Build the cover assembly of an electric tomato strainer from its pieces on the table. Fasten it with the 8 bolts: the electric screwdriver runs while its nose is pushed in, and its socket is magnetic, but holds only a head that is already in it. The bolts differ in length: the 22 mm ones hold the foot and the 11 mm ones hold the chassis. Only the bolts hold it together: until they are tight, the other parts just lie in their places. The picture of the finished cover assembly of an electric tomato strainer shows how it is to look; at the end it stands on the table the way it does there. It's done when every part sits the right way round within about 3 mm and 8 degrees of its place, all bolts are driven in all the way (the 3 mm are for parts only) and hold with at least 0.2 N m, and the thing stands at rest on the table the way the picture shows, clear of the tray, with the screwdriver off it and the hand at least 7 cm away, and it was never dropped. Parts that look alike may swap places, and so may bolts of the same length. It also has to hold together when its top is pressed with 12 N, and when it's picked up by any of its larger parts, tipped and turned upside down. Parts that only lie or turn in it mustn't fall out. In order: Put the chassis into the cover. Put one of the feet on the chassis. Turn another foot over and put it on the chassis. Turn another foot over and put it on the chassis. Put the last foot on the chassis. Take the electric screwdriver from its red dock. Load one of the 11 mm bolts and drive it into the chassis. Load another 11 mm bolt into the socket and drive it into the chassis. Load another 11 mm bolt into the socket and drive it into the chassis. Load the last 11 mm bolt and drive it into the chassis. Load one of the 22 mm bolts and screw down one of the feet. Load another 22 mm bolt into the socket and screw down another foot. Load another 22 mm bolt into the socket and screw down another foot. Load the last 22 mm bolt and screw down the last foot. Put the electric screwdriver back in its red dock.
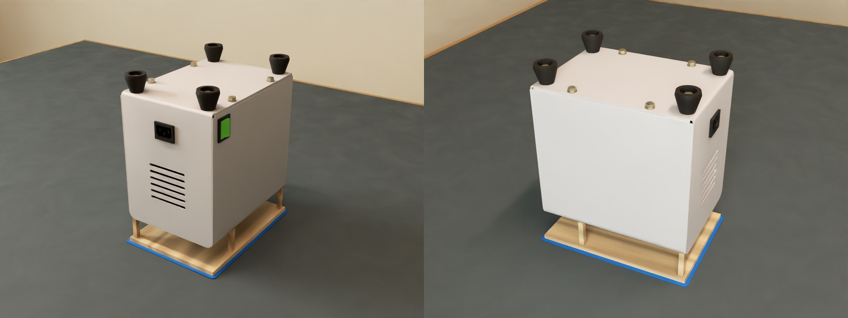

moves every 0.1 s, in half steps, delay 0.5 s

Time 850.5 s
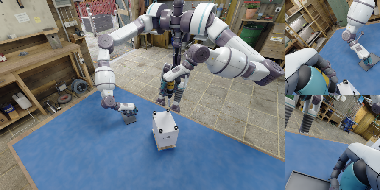C540 R470705431520598503597479513000t524549632i528567635m509556578e427585506 L533623402497600499596503526025t521467653i534424654m508418654e669605411

Lt502469490m499521491
Lt501470490i498508497
Rt501504498i501495497 Lt501470490
hold
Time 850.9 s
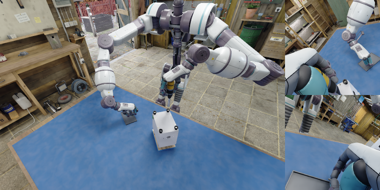C540 R470705431520598503597479513000t524549632i528567635m509556578e427585506 L533623402497600499596503526026t521467653i534424654m509418654e669606411

hold
Lm498521491
hold
hold
